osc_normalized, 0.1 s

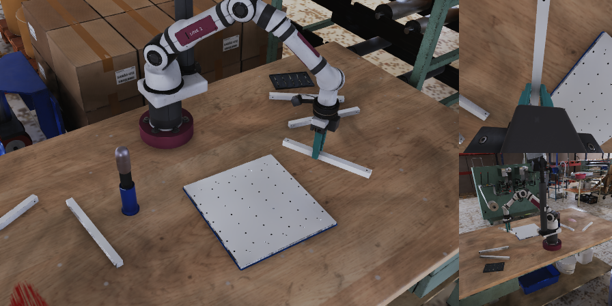R 397 271 77, 0 1 -100, 40 -91 -1, 17. Camera 1101 -553 968, -61 45 -65, 57 82 3

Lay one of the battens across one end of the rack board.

[0.003, -0.089, 0.003, 0.001, 0.006, -0.109, 1.00]
